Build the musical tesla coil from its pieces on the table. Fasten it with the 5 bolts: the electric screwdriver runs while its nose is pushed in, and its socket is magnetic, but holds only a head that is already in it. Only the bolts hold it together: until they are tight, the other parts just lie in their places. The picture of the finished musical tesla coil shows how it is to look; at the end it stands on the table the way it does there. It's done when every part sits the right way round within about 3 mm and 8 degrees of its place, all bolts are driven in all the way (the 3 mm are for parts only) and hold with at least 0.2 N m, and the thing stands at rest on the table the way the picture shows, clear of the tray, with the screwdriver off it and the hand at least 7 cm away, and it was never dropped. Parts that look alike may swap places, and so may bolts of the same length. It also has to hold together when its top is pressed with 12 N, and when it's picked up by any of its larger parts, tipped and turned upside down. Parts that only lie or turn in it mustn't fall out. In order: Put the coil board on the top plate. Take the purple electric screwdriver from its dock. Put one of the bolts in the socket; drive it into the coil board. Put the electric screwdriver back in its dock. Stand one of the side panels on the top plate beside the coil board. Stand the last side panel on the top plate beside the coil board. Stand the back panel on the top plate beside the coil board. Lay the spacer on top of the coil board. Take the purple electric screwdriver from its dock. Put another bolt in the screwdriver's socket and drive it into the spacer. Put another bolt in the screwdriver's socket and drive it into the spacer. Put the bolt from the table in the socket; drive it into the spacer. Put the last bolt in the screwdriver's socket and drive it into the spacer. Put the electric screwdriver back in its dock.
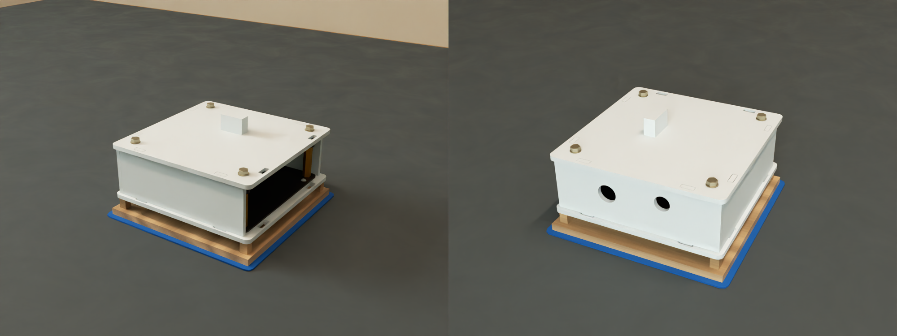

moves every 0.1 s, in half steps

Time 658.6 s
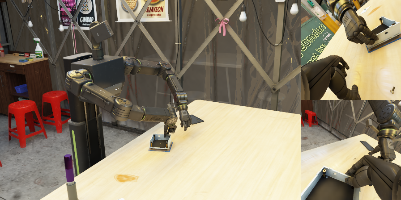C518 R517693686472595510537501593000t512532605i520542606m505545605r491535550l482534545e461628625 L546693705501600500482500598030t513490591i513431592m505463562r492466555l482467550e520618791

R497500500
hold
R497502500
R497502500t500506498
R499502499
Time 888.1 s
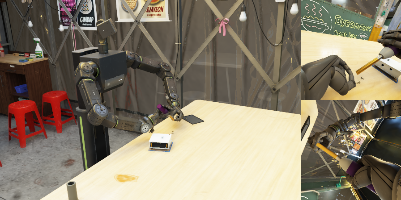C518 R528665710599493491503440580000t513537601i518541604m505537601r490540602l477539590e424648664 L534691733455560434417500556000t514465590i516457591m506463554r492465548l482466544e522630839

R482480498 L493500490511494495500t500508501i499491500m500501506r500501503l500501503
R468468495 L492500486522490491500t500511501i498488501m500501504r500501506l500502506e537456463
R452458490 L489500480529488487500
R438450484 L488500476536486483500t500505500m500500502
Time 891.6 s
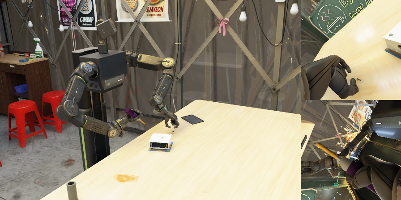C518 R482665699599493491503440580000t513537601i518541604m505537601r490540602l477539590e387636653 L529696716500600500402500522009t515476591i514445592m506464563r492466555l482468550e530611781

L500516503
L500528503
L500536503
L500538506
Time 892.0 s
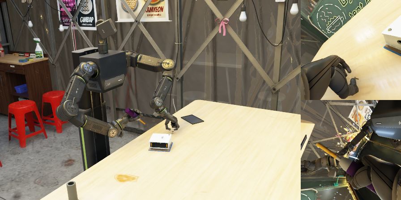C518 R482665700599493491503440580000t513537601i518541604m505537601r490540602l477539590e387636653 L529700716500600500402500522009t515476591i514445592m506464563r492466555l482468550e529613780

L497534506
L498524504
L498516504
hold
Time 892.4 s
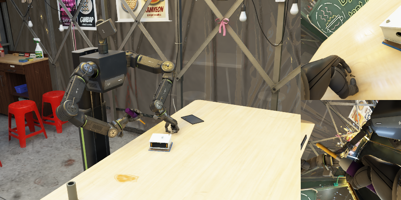C518 R482665699599493491503440580000t513537601i518541604m505537601r490540602l477539590e387636653 L529705717500600500402500522009t515476591i514445592m506464563r492466555l482468550e528617780

hold
hold
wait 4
L500502503
L500504503500500497500
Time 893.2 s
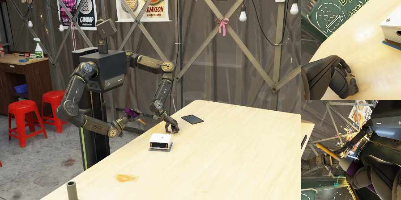C518 R482665699599493492503440580000t513537601i518541604m505537601r490540602l477539590e387636653 L529705717500600500402500522009t515476591i514445592m506464563r492466555l482468550e528617780

L500506503
L499506501
L499506501
L499506501e497500491
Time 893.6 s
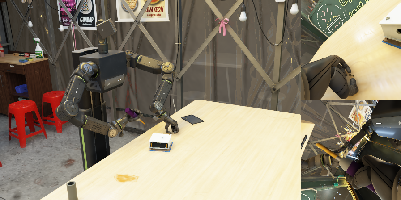C518 R482665700599493492503440580000t513537601i518541604m505537601r490540602l477539590e387636653 L529706717501600500402501522009t515476591i515445591m506464563r492466555l482468550e528618780

L499498501
Le500502500
hold
hold
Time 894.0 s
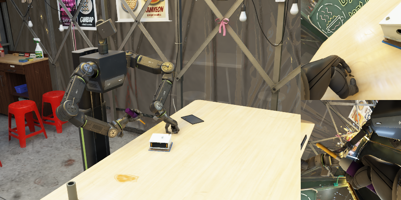C518 R482665699599493492503440580000t513537601i518541604m505537601r490540602l477539590e387636653 L529706717501600500402501522009t515476591i514445592m506464563r492466555l482468550e528618779

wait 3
L499500501
L499502501t500497500i500503500
Lt500497499i500503499m500500499
Lt500495498i501504498m500500497r500500498l500499498
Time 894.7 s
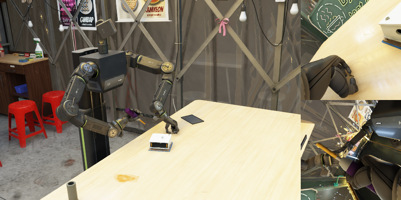C518 R482665700599493491503440580000t513537601i518541604m505537601r490540602l477539590e387636653 L529706717501600500402501522005t515474590i515447591m506464562r492466555l482467550e528618780

L500502503l501500498
Li500502499m500500497r500500497
L500500503m500500497l501500498
Lt500499500i500501500r500500498
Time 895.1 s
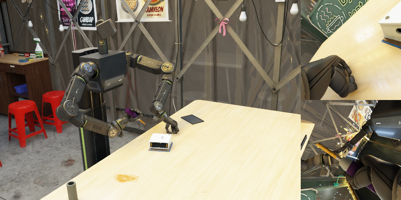C518 R482665699599493492503440580000t513537601i518541604m505537601r490540602l477539590e387636653 L529706717501600500402501522001t515470589i515450590m506464558r492466552l483467547e528618780

Lt500499500i500502500m500500497r500500498l500500498
L499500501t500503502i500498502m500500505r500500502l500500503
Li499497503r500501503
Ll499500503
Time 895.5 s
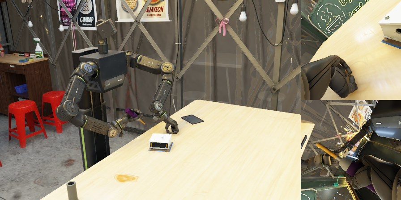C518 R482665700599493492503440580000t513537601i518541604m505537601r490540602l477539590e387636653 L529706717501600500402501522002t515471590i515450591m506464562r492467554l483467549e528618780

Lr500500502l500500501
L500502503t500502501i499497502
Lt500501501i500498502
Lt500497500i500501500m500500499r499499500
Lt500495499i500503499m500500497r500500498l500500498
hold
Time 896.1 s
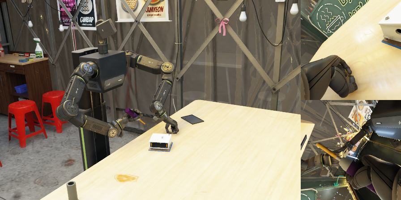C518 R482665700599493491503440580000t513537601i518541604m505537601r490540602l477539590e387636653 L529706717501600500402501522000t515470590i515450591m506464561r492466555l482467549e528618780

Lm500500497r500500497
Li500502500m500500497l500500498
Lt500501501i500500501r500500498
Lt500503501i500498501r500499498
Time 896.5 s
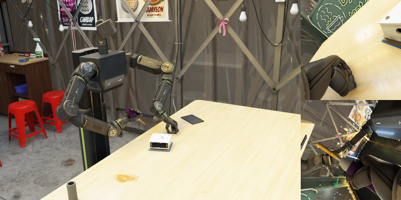C518 R482665700599493492503440580000t513537601i518541604m505537601r490540602l477539590e387636653 L529706717501600500402501522000t515467589i516453590m506464558r492466552l482467547e528618780

Lm500500501r500499500l500499500
Lt500501501i500500501m500500502r500500502l500500501
Lt500497500i500503500r500500501
Lt500497499m500499499r500499499l500500499
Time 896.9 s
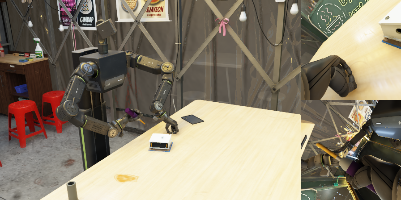C518 R482665700599493491503440580000t513537601i518541604m505537601r490540602l477539590e387636653 L529706717501600500402501522000t515468590i516452590m506464559r492466553l482467547e528618780

Lm500500498r500500498
Lm500500497r500500498
Lt500502501i500498501
Lm499500501r500500501l500500501
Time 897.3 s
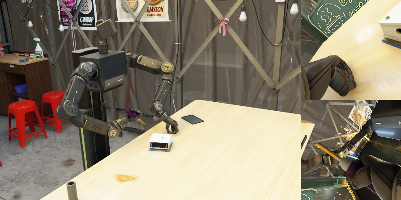C518 R482665700599493492503440580000t513537601i518541604m505537601r490540602l477539590e387636653 L529706717501600500402501522000t515466589i516454590m506463556r492466550l482467546e528618780

Lm499500503r500500502l500500502
L499502501m500500504r500500503
Li500499501l501500502
Lt500500501i500500501
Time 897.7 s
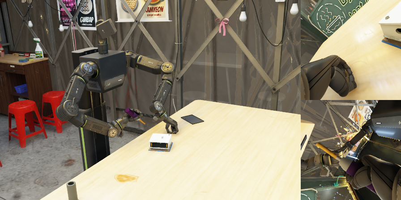C518 R482665700599493492503440580000t513537601i518541604m505537601r490540602l477539590e387636653 L529706717501600500402501522000t515468589i516453590m505464560r492466553l482467548e528619780

hold
Lm500500499r500500499l500500499
Lt500498500i500501500
Lt500497499i500502499m500500498r500500498l500500498
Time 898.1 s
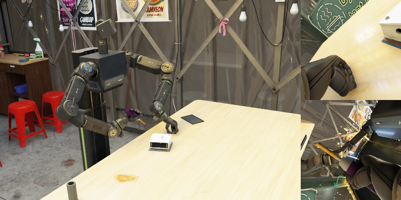C518 R482665700599493492503440580000t513537601i518541604m505537601r490540602l477539590e387636653 L529706717501600500402501522000t515467590i516453590m506464559r492466553l482467548e528618780

L500502503m500500497r500500498l500500498
Li500502500r499500498
Lm500500497r499500498l500500498
Lr500500498
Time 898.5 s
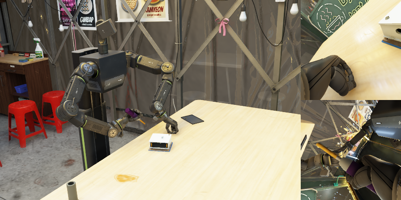C518 R482665699599493491503440580000t513537601i518541604m505537601r490540602l477539590e387636653 L529706717501600500402501522000t515466589i516454590m506464556r491466550l482467546e528618780

Li500502499m500499498r500499498l500499498
hold
hold
Lr500499499
hold
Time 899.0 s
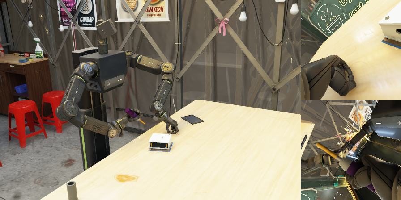C518 R482665699599493491503440580000t513537601i518541604m505537601r490540602l477539590e387636653 L529706717501600500402501522000t514466589i516454590m506463554r492465548l482466544e528618780

Li500502500e498538527
Lt500499500i500501500
Lt500501500i500499500r500501501
Lt500502500i500498500
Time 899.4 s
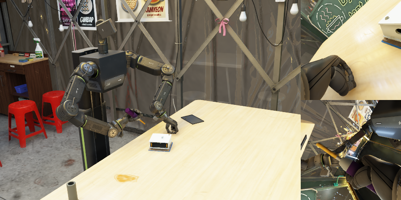C518 R482665700599493492503440580000t513537601i518541604m505537601r490540602l477539590e387636653 L529706717501600500402501522000t515466589i516454590m506463554r492465548l482466544e528623783

Lt500503500i500497500
Lt500503500i499497500
Lt500507501i499493501m500500501r500500501l500500501
Lt500508502i499492502m500501504r500500503
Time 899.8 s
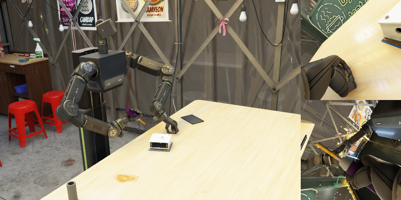C518 R482665699599493492503440580000t513537601i518541604m505537601r490540602l477539590e387636653 L529706717501600500402501522000t515469589i516452589m506463555r492465549l482466544e528623783

Lt500509502i499492502m500501506l500501505
Lt500508502i499493502m500501506r500500503
Li499495502r500500503l500500503
Lt500501501i499499501r500501503l501501502
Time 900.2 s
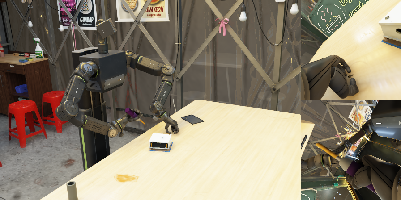C518 R482665700599493492503440580000t513537601i518541604m505537601r490540602l477539590e387636653 L529706717501600500402501522009t515476590i515445590m506464561r492465553l482466549e528623783

Lt500496500i500503500m500500499r500501501l501500500
Lt500495499i500504499m500500497r500500498l501500498
hold
Li500502500m500500497
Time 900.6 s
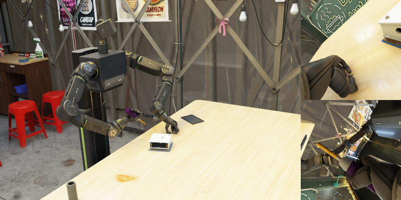C518 R482665700599493492503440580000t513537601i518541604m505537601r490540602l477539590e387636653 L529706717501600500402501522003t514472589i515448590m506464559r492466552l482467547e528623783

Lm500500497r500500498l500500498
Li500501500r500500498
Lm500500498r500500498l500500498
L499500501t500501501i500501501m500499499r500499498l500499499
Li500500501r500499499
Lm500500501r500499501l500500501
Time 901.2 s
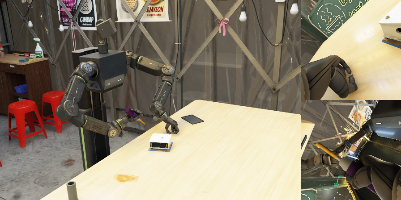C518 R482665700599493492503440580000t513537601i518541604m505537601r490540602l477539590e387636653 L529706717501600500402501522003t514471589i515449590m506463556r492465549l482466545e528623783

L499498501t500502501i500499501m500500502r500500502
L499492501m500500503l500501502
L499482496497502500500t500502501r500500502
L501470483493508501500t500502501i499498501m500500503
L504458466486516500500t500502501m500500504r500501503l500500501
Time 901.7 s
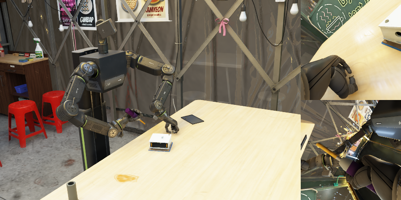C518 R482665699599493492503440580000t513537601i518541604m505537601r490540602l477539590e387636653 L529704716501600499403501523005t514473590i515448591m506463559r492465552l482467547e528622783

L507448446479524498500i499498501l500500501
L508444432473532498500i500499500r500501503l500500501
L507442425470538498500t500501500l500501503e508474503
L507444425472540496500
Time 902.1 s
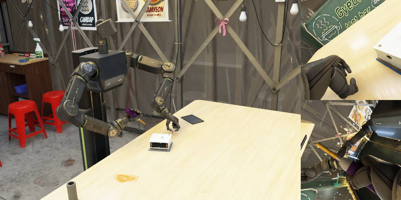C518 R482665700599493492503440580000t513537601i518541604m505537601r490540602l477539590e387636653 L530696705501599486407506537008t514475591i515446592m506463562r492466555l482467548e529618784

L507446431472542496500
L502446435472542493500
L499448441473544492500
L496450443475544491500e503486503
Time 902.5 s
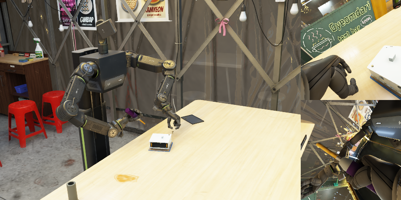C518 R482665699599493492503440580000t513537601i518541604m505537601r490540602l477539590e387636653 L531688694499596473418515556008t514475591i515446591m506463562r492466555l482468550e530616785

L493450446476546489500
L492452450478546488500
L489456456481546488500
L487458463482546487500
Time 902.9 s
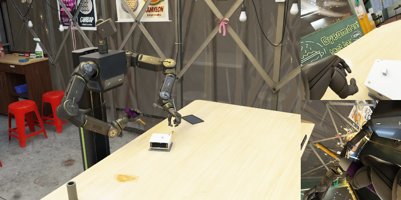C518 R482665699599493491503440580000t513537601i518541604m505537601r490540602l477539590e387636653 L530681686497593463433525570008t514475591i515446591m506463562r492466555l482468550e531613785

L486460467484546485500
L484462474485546484500
L482468478486546485500
L482472484488546484500
